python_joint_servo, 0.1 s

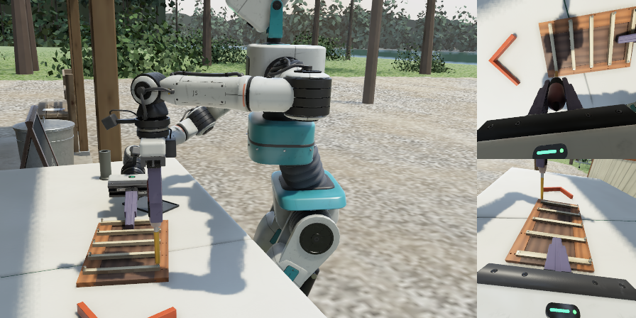R joints 53 -8 -75 45 113 -45 100, 454 269 783, -12 88 -46, 99 13 0, 0. L joints 70 92 -70 109 90 -91 25, 347 482 902, -2 1 -100, 14 -99 -1, 30. Torso joints 334. Base. Camera 201 1351 1257, -3 -97 -26, -100 2 2
right.servo_j([0.926, -0.144, -1.304, 0.781, 1.971, -0.783, 1.754])
right.gripper.move(0.000)
left.servo_j([1.218, 1.602, -1.221, 1.905, 1.579, -1.583, 0.441])
left.gripper.move(0.030)
torso.move(0.334)
base.move(0.000, 0.000, 0.000)

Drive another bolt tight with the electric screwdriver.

right.servo_j([0.926, -0.156, -1.321, 0.745, 1.955, -0.789, 1.759])
left.servo_j([1.216, 1.598, -1.221, 1.895, 1.582, -1.583, 0.436])
left.gripper.move(0.000)
